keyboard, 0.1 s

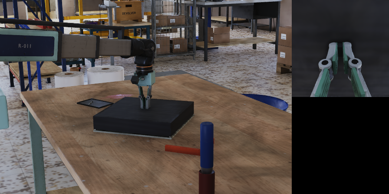R -14 505 1860, 0 100 0, -94 0 35, 7. Base. Camera 583, -1 25 97, 100 2 0

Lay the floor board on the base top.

> z14
